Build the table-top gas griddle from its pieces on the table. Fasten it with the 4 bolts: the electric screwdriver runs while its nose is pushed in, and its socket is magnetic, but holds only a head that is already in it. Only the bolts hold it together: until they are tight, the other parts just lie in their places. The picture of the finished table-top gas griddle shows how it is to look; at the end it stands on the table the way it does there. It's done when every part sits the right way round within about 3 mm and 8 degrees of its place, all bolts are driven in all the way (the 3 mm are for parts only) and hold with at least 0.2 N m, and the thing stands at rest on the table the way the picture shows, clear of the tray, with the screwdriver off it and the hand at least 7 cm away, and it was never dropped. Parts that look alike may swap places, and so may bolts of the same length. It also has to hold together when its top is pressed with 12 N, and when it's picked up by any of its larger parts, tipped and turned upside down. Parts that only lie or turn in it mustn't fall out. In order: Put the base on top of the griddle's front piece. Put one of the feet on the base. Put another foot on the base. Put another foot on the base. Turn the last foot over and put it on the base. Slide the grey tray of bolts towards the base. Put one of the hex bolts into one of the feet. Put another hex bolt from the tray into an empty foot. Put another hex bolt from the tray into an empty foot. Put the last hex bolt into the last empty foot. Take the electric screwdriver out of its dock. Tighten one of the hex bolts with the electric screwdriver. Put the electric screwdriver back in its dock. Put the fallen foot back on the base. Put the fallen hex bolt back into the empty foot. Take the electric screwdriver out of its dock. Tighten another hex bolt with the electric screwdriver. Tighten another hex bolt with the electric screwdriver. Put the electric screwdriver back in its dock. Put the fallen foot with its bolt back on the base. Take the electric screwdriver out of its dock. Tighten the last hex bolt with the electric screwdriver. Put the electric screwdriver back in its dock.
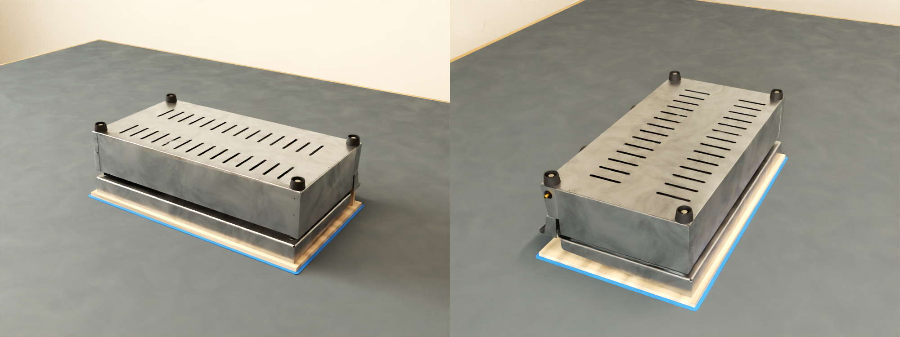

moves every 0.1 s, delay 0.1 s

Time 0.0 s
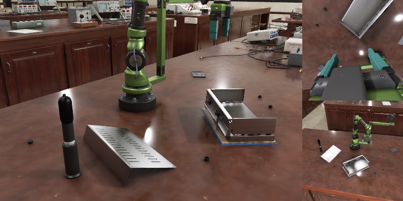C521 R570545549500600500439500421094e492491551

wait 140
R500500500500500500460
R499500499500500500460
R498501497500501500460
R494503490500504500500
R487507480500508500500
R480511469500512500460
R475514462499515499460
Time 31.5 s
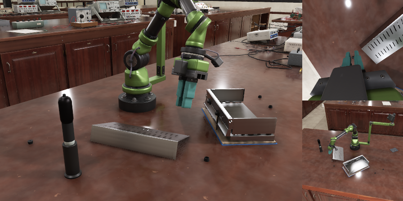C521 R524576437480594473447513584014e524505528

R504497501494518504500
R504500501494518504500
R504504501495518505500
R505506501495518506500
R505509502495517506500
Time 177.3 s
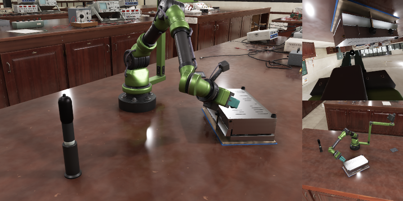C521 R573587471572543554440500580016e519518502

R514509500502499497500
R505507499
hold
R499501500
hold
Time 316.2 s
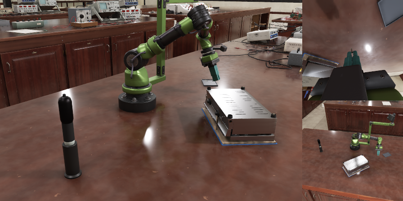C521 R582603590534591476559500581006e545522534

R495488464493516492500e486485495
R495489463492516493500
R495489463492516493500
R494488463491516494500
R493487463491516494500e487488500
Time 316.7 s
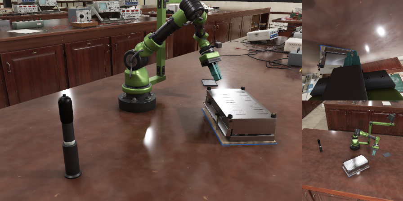C521 R579597570535581453580500560006e537514532

R493487464491516495500
R494488464491516495500
R494488464490517495500
R493487464490517496500
R493487465490516497500e493494503
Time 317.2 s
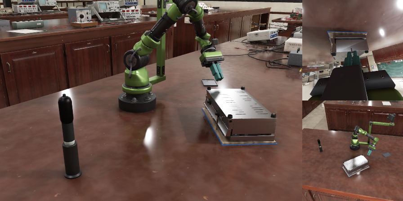C521 R576590551524569431594500533006e530508534

R493488466490515498500
R493493471491513498500
R495500480494510498500
R497504488496506499500
R499504494
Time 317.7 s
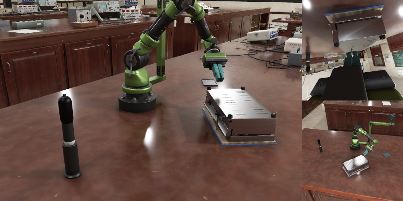C521 R573588538511558419599500513006e530507535

R500503498
hold
hold
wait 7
R499500500
R497500500
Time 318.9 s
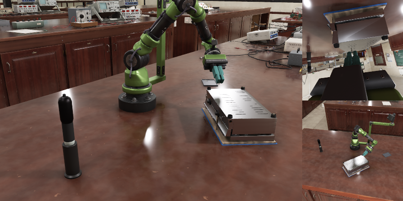C521 R573589537511558419599500513006e531508534

R490500499
R484501498
R480502498e493496494
R480503497
R485505498
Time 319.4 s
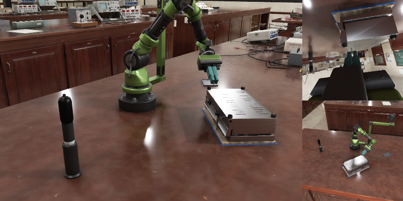C521 R565590536511558419599500513006e527506533

R492506499
R497506500
R499505500
R500504501
R500503501
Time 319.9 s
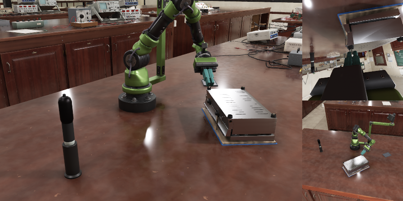C521 R562592536511558419599500513006e529507532

R499501500
hold
R499501499
R500502498
R501502499
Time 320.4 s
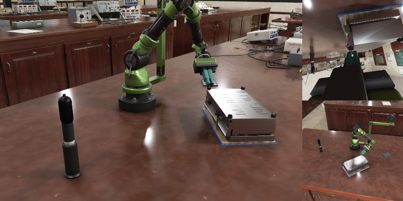C521 R562593536511558419599500513006e529507532

hold
R502501501
R502501502499500500500
R501501503
R500501502499499499500
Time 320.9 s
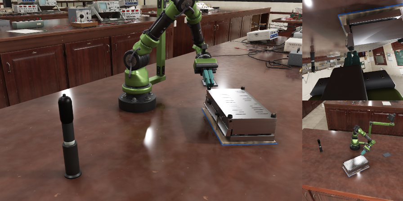C521 R562593536510556418599500512006e530508533

hold
R499501501499500500500
R499501500497500500500
R500500500495500500500
R500500500495500500500
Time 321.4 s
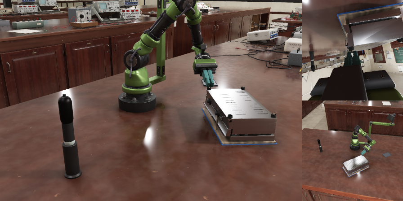C521 R562593536511552415599500513006e531508536

R501501500494500499500
R501500502494500499500
R501500502495500499500
R500500502495500499500
R500501502494500499500
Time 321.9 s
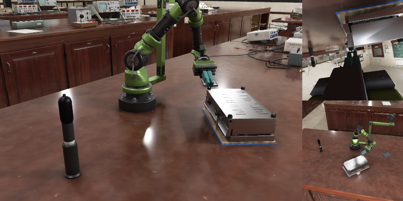C521 R562592537512542410599500513006e535510541

R500500502493500499500
R500500501493500500500
R500501501495500500500
hold
R500500500
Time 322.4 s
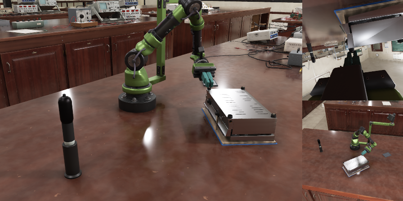C521 R562593537512533406599500513006e539512547

hold
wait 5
R500501500500500500515
R500501500500500500504
hold
R500499500
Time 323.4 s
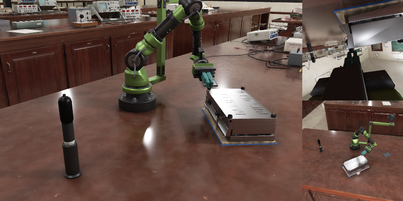C521 R562593537512533406599500513010e539512547

R500498500
R502495500501500500500
R504491500503500500500
R511490500508500501500e487491485
R519492500513500502500
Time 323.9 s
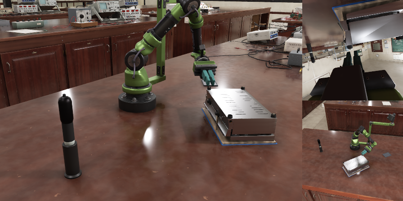C521 R565590537512538408599500513010e535509544

R523494500515500502500
R522495500515500501500
R516497500511500501500
R510498500506500500500
hold
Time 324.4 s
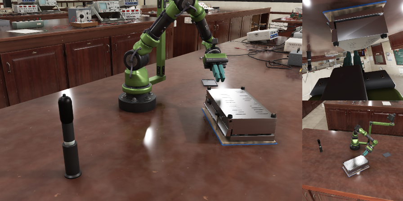C521 R574587538510558419599500512010e530507536

hold
hold
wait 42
R500500500500500501504
R500500501501500501500
R500498504504502500500
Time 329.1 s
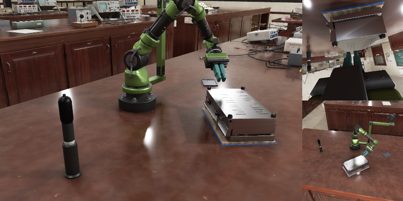C521 R574587538510558419599500513010e530507536

R500496509507505500500
R500494514511507500500
R500492518514509500500e497501491
R501490520515511500500
R500490522516511500500
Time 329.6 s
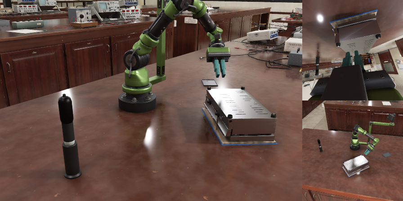C521 R574584545500574432600499498014e528507532

R500491523516511499503
R501491524515512498500
R502491524514513498500
R502491524514512497500
R502492525514513497503e504506491
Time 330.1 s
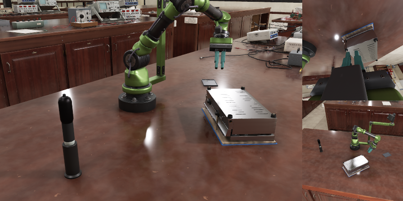C521 R575579558490589456597499477017e528508529

R502493526513514496494
R502493528512514496500
R502493529511515495500
R503494530510516495500e508508498
R504496530509516495500
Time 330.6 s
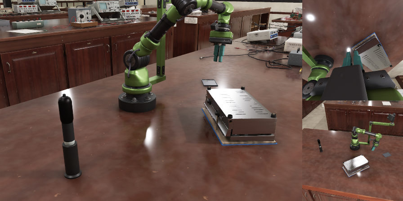C521 R576575573489597480587499451011e531511527

R504498531507517496500
R504499532506518496500
R503501533505518496500
R504502532503518496500e514508512
R504505532502519498500
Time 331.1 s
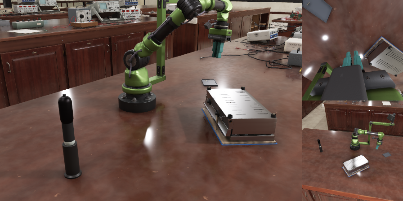C521 R578575590492599492567500425011e537515531

R504507533502519499500
R503509534501519499500
R503511534500519499500
R504513533500519500500
R504516533500519500500e515516523
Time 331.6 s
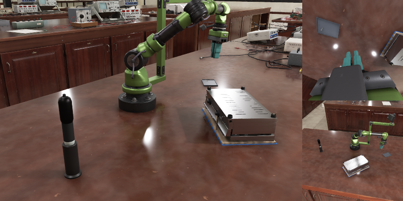C521 R580580608491600496537500407011e545520544

R503518533500519500500
R504520533500519500500
R504522533501519499500
R504524532501519498500
R504526532500519498500
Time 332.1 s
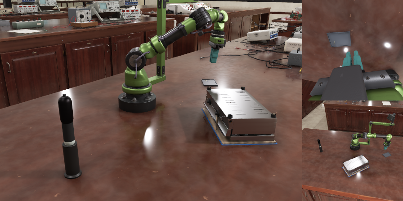C521 R582591626491600500502500400011e551529557

R504528532500519497500e509521524
R505530531500519496500
R505531530500518495500
R505530526499515495500
R504527519499511496500
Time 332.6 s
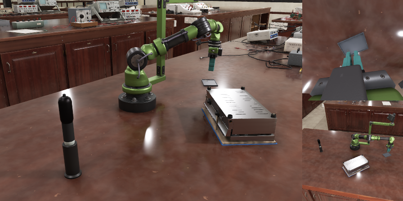C521 R584607642497600500470499405011e554539571

R502520511500507497500
R501512505
R501505502
hold
hold
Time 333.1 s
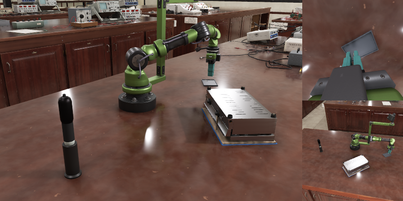C521 R585613645500600500464500407011e555543574

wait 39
R499501500
R498502500
R494506502
R489510504500499500500
R487514505e503508500
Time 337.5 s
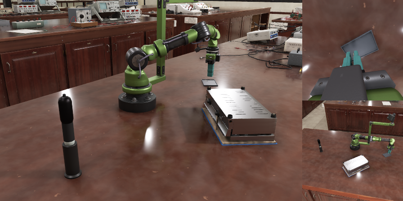C521 R583614645500600500464500407011e555543574

R489515504500499500500
R493513503
R497510502
R499507500
hold
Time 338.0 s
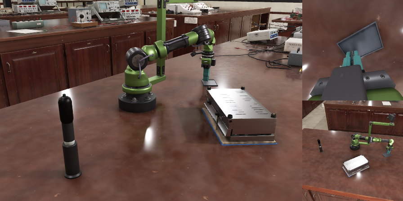C521 R579621647500600500465500406011e556546575

hold
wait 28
R500500500500500500489
hold
hold
hold
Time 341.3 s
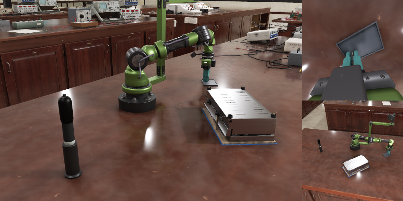C521 R579621647500600500465500406006e556546575

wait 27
R500499500
R501497499
R503493497
R506493495
R509496492
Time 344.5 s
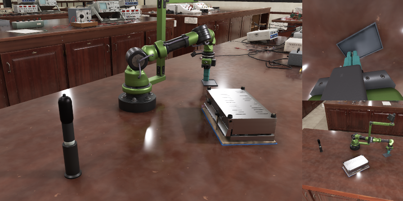C521 R579619646500600500465500406006e556545574

R509501491
R506505494
R502507497
R501505499
R500502500
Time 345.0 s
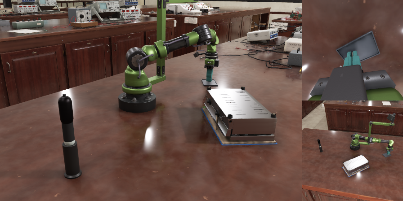C521 R582621643500600500465500406006e556546572

R500501501
R500501501500500500514
R500501500500500500505
hold
hold
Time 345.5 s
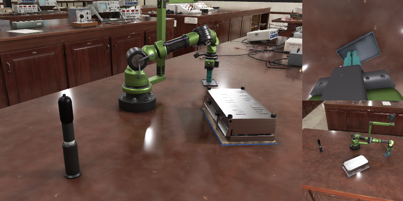C521 R583621643500600500465500406014e556546572

hold
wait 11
R500499500
R499499501
R497499501
R494499502
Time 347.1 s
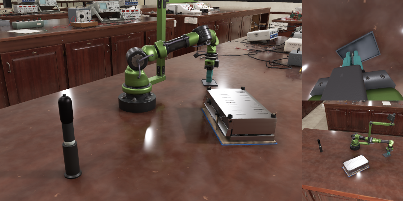C521 R582621643500600500465500406011e556546572

R494500502
R494501502
hold
R499501500
R500501500
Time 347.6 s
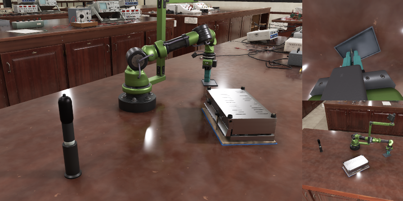C521 R580621644500600500465500406011e556545572

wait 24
R500500500500500500489
hold
hold
hold
hold
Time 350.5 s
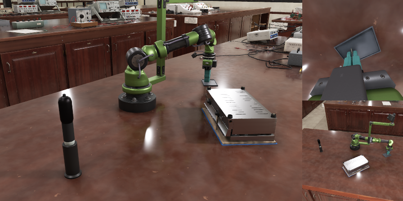C521 R580621644500600500465500406006e556545572

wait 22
R500499500
R500498500
R500493498
R499486494500499501500
R499481483501497503500e502490480
R497480469502495505500
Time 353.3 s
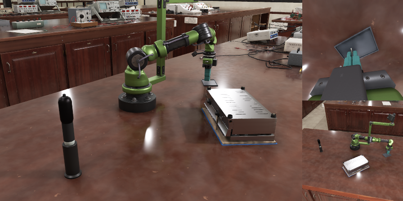C521 R579617642499600500466500406006e556542568

R497481458502493506500
R496482453501492507500
R496482450501492508500e496488454
R496482449501492508500
R495483448501492508500
